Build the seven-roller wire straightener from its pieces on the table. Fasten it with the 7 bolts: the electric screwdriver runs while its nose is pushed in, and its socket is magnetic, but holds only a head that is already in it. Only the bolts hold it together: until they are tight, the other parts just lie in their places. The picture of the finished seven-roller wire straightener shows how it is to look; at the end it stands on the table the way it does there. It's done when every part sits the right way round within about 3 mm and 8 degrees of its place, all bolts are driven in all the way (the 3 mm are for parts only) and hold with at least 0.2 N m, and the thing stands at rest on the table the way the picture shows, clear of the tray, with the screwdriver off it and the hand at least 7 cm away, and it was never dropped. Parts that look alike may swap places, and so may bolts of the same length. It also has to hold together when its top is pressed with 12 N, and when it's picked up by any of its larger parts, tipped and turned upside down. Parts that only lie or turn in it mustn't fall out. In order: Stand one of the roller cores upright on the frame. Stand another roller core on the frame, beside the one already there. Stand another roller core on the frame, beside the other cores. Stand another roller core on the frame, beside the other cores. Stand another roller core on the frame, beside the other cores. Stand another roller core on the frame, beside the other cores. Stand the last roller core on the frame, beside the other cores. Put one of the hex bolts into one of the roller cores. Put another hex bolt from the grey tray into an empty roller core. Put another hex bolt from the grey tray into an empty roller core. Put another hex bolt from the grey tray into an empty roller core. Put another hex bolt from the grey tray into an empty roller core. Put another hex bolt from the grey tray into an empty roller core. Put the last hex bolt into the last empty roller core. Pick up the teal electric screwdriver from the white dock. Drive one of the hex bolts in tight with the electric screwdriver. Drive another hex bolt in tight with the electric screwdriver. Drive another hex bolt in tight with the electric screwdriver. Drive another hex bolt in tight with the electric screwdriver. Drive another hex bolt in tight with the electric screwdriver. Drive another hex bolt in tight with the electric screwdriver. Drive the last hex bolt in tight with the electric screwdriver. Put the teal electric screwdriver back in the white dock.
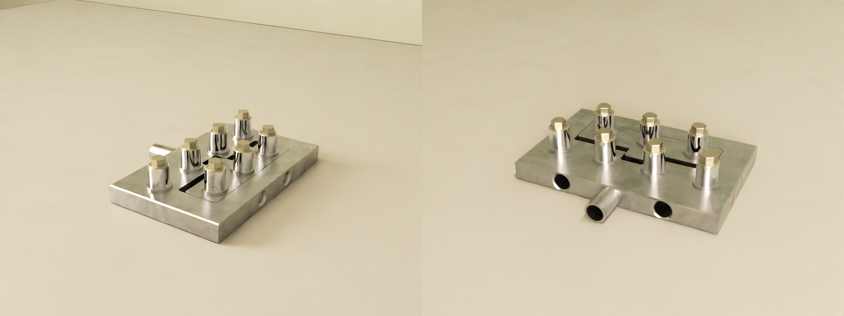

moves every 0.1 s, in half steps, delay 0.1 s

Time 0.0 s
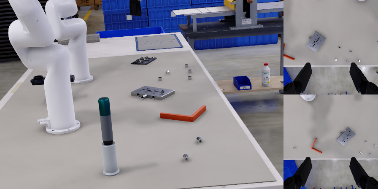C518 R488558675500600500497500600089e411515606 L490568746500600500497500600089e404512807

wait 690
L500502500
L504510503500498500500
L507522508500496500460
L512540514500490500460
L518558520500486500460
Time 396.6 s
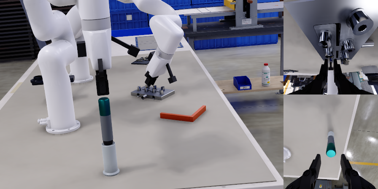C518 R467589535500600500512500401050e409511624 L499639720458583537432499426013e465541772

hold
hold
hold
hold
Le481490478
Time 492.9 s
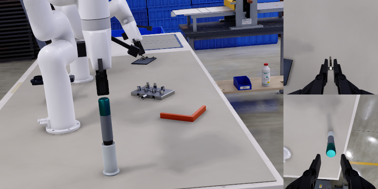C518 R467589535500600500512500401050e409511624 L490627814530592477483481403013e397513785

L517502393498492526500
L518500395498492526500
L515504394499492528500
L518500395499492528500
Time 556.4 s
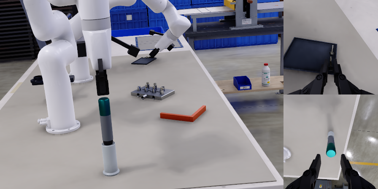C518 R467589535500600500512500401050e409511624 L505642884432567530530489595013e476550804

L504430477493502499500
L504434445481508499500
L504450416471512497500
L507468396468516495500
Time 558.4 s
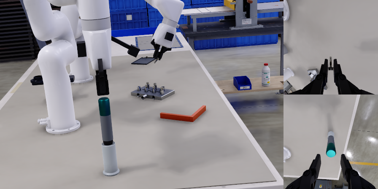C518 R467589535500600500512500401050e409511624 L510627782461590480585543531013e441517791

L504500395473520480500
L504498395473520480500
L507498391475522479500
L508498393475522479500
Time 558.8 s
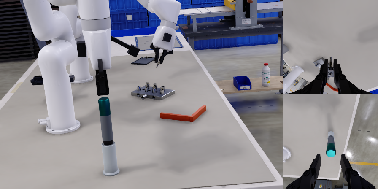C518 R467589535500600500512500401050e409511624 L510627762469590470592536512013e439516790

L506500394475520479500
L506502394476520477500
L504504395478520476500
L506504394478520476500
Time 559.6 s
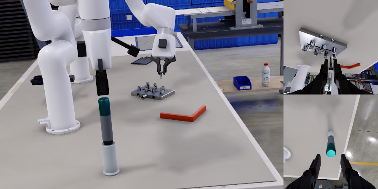C518 R467589535500600500512500401050e409511624 L512629719484584448597504477013e440518783

L505520479494504494500
L503512494
hold
hold
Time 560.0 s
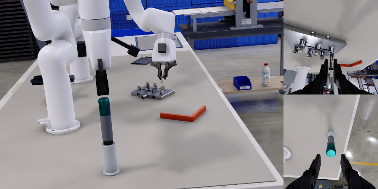C518 R467589535500600500512500401050e409511624 L513632714486583446596499474013e443520781

hold
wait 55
L500502500
L501506502
L503510501
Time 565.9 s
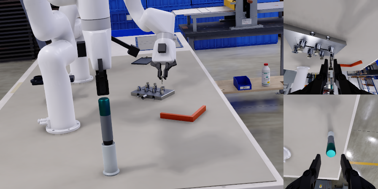C518 R467589535500600500512500401050e409511624 L513632714486583446596499474013e443520781

L503510501
L502510499
L500508500
L500508500
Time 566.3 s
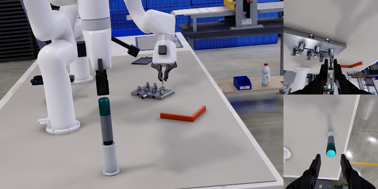C518 R467589535500600500512500401050e409511624 L513635714486583446596499474013e445521780

L500506500
L500506500
L500506500
L500508500502500499500
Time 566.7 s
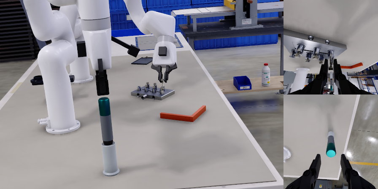C518 R467589535500600500512500401050e409511624 L513636714486583446597499474013e445521780

L500508500
L500508500
L498510501
L500510500
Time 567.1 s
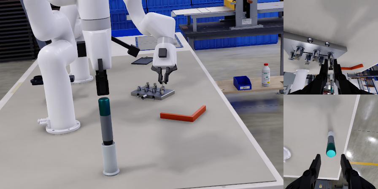C518 R467589535500600500512500401050e409511624 L513637714486583447597499474013e446522779

L500510500
L500510500
L500510500
L500508500
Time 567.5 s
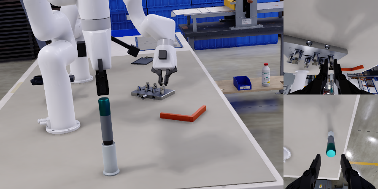C518 R467589535500600500512500401050e409511624 L513640714486583447596499474013e447523779

hold
hold
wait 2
Le504500507
hold
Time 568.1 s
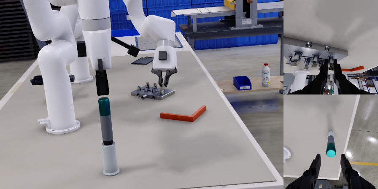C518 R467589535500600500512500401050e409511624 L513640714486583446597499474013e448523779

hold
hold
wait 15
L500500500500500500514
L500500500500500500510
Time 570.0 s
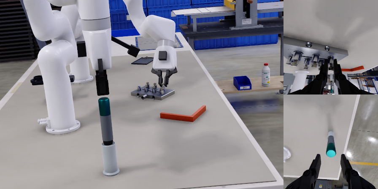C518 R467589535500600500512500401050e409511624 L513640714486583446597499474013e448523780

hold
hold
hold
hold
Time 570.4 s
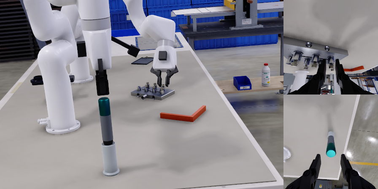C518 R467589535500600500512500401050e409511624 L513640714486583446597499474023e448523780

hold
L500490500
L498478501500500500496
L500460512501498502500
L497450527506496506500
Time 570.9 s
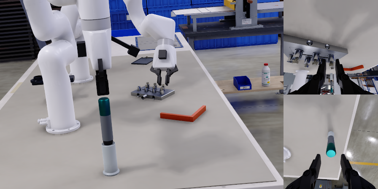C518 R467589535500600500512500401050e409511624 L513638714486583446597499474022e447522780

L497452557511490512500
L489470584517486518500
L488488607521484522500
L487490610523484522500
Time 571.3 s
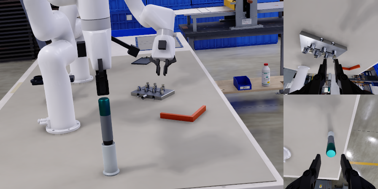C518 R467589535500600500512500401050e409511624 L511629728483587453598510483019e438517785

L486498608525482521500
L489502609525482521500
L488504611526482522500
L488502611527482520500
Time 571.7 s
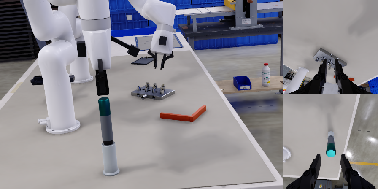C518 R467589535500600500512500401050e409511624 L509629748476590464597524496019e436516788

L487502610526482518500
L488504611526482518500
L489504613527480517500
L490502610529482516500
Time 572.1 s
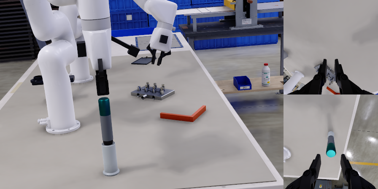C518 R467589535500600500512500401050e409511624 L507629774468592479592536517019e436515792

L491500612528482514500
L488502607528482514500
L489502609530480513500
L489504609530482513500
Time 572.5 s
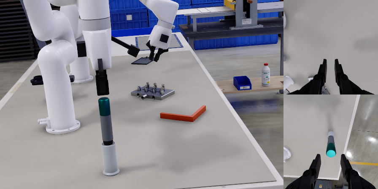C518 R467589535500600500512500401050e409511624 L505629794462592491585539535019e438516793

L486504608529482511500
L487504610531482511500
L488502607530484509500
L488502607530484509500
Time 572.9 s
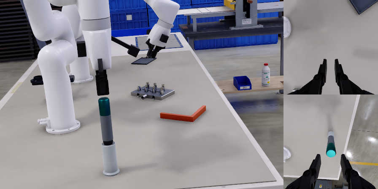C518 R467589535500600500512500401050e409511624 L502630819454589506575535556019e443518795

L488502611532482508500
L488504607532484508500
L490502606531484506500
L487502610532484505500
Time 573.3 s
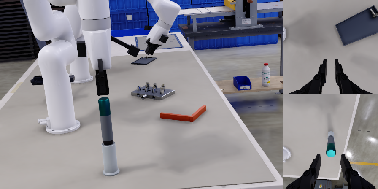C518 R467589535500600500512500401050e409511624 L500631842448583518565525572019e450522797

L489502609534484504500
L489504604534486504500
L488506607533486502500
L488510607533486502500
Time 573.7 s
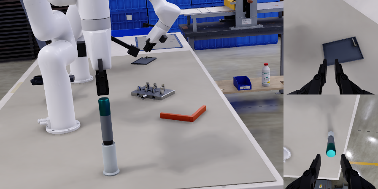C518 R467589535500600500512500401050e409511624 L498631862443577529556511582019e455526798

L487516598530488502500
L491524584528490501500
L496526559519494501500
L498528533512498500500
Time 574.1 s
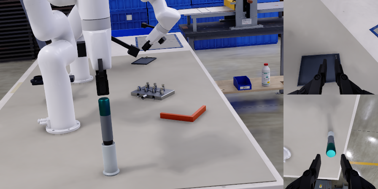C518 R467589535500600500512500401050e409511624 L495635885438568540547491588019e466536802

L502520512
hold
hold
hold
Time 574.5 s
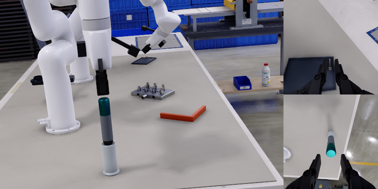C518 R467589535500600500512500401050e409511624 L495638888438566542547488588019e467538802

hold
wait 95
L500504500
L500516500500498500500
L498526501500496500500
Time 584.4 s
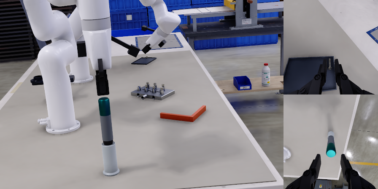C518 R467589535500600500512500401050e409511624 L495638887438567542547488588019e467537802

L498530501
L501526502500498500500
L502522499
L500512500500500500480
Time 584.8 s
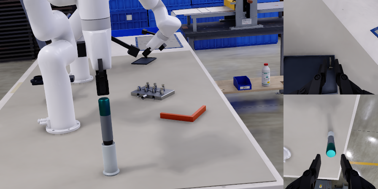C518 R467589535500600500512500401050e409511624 L495645888437566540545489589019e470542803

hold
hold
hold
L500500500
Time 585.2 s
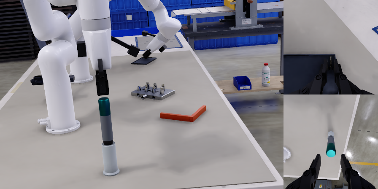C518 R467589535500600500512500401050e409511624 L495645888437566541545489589014e471542804

hold
hold
hold
hold
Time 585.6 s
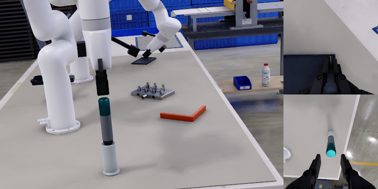C518 R467589535500600500512500401050e409511624 L495645888437566541545489588013e471542803

hold
hold
Le509510479
hold
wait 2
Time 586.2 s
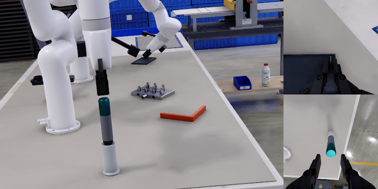C518 R467589535500600500512500401050e409511624 L495645888437566541545489588013e472543801

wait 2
L500496500
L500484500
L499462498
L500438496499500498500
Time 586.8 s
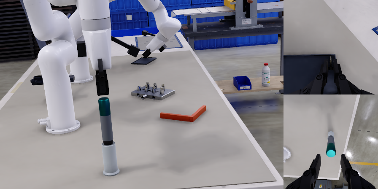C518 R467589535500600500512500401050e409511624 L495643888437566541545489588013e470541800

L500428475492502498500
L498434442482504496500
L495450412475508496500
L495470395471510493500
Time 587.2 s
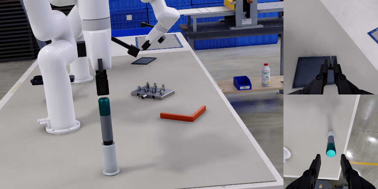C518 R467589535500600500512500401050e409511624 L495631882440570537547493588013e463532798

L493484387468512492500
L493492387468512492500
L492498386467512490500
L496500388469512489500
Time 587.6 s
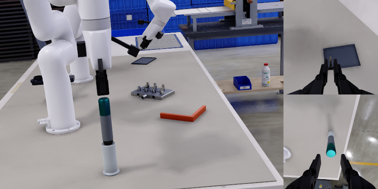C518 R467589535500600500512500401050e409511624 L493626856448582525556511582013e444519796

L496502388471512489500
L496502384470514487500
L493500387470514487500
L492500386469514485500
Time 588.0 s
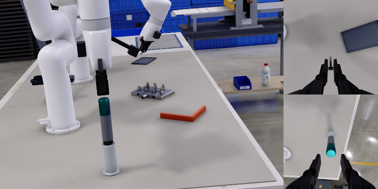C518 R467589535500600500512500401050e409511624 L492626836455589513563521574013e434515796

L496502388471514484500
L496502388471514484500
L497502386473516483500
L498500392473514483500
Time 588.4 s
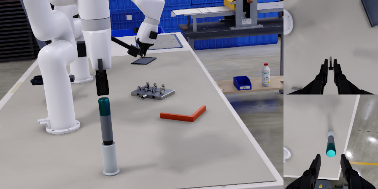C518 R467589535500600500512500401050e409511624 L490627808467594496575528560013e419511799

L497500390473516483500
L496498388474516482500
L495498387475516479500
L497500386475514479500
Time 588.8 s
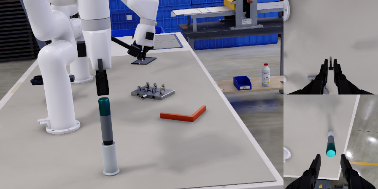C518 R467589535500600500512500401050e409511624 L489626785477596482585528545013e412511800

L496502388475514479500
L495500387474514478500
L497500386476514477500
L496502388478514476500
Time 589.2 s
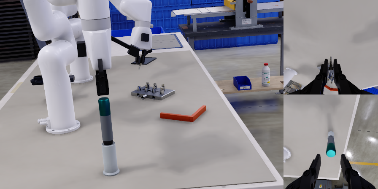C518 R467589535500600500512500401050e409511624 L488626764487594469592523532013e409511801

L495504387478516476500
L494504385477516474500
L496506393479512475500
L495512400482510476500
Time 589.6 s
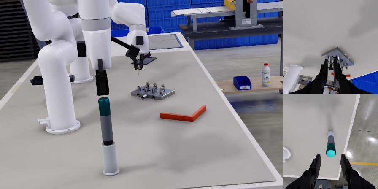C518 R467589535500600500512500401050e409511624 L486627740498589455598511518013e411511800

L497518424485508481500
L498522451491506487500
L501520477496502493500
hold
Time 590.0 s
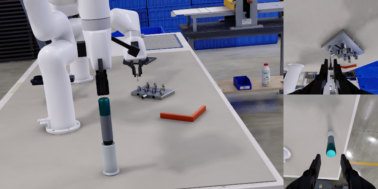C518 R467589535500600500512500401050e409511624 L485630723506583445599500511013e417511792

hold
hold
hold
L500500500
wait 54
L500502500
L500508500
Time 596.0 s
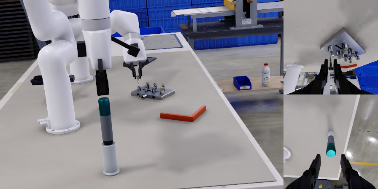C518 R467589535500600500512500401050e409511624 L485631722507583445599499510013e418511790

L501512502
L501512502
L501508502
L500508500
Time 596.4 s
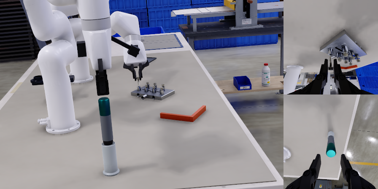C518 R467589535500600500512500401050e409511624 L485634722507583445599499510013e419511788

L502508499
L500508500
L500506500
L500506500
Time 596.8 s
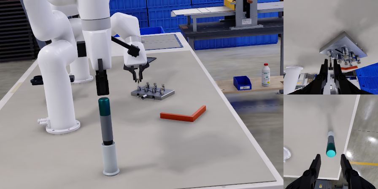C518 R467589535500600500512500401050e409511624 L485635722507583445599499510013e420512787

L500506500
L500508500
L500510500
L500512500
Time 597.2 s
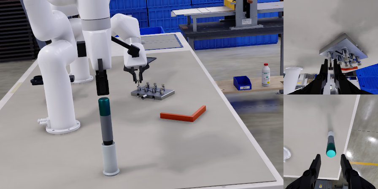C518 R467589535500600500512500401050e409511624 L485637722507583445599499510013e421512786

L500510500
L500510500
L500508500
L498510501
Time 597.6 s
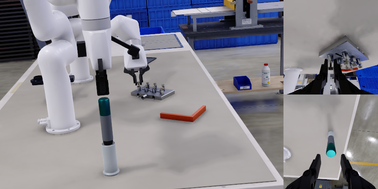C518 R467589535500600500512500401050e409511624 L485639722507583445599499510013e423513784

L500508500
hold
hold
hold
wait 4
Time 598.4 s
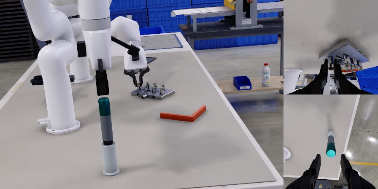C518 R467589535500600500512500401050e409511624 L485640722507583445599499510013e424513783

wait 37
R500504500
R500516500
R499536498
R499562498
R500578500
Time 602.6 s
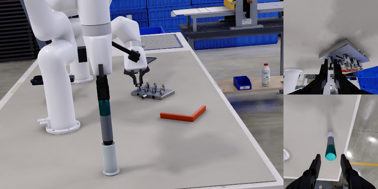C518 R467596535499600500512500401050e411511623 L485640722507583445599499510013e424513783

R500576500
R499562498
R500542500
R498526501499500498460
